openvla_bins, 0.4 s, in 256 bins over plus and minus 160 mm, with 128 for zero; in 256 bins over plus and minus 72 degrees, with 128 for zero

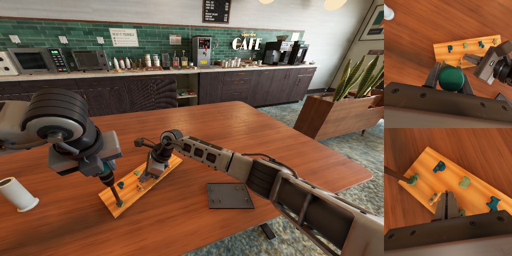R -188 191 512, -59 74 32, -18 -51 84, 2. L -234 108 355, -21 60 77, 86 -26 43, 32. Base. Head -10 31. Camera 447, 0 -86 -51

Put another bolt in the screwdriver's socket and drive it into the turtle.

128 128 128 128 128 128 11 128 131 130 128 128 128 52 128 128 128 128 128
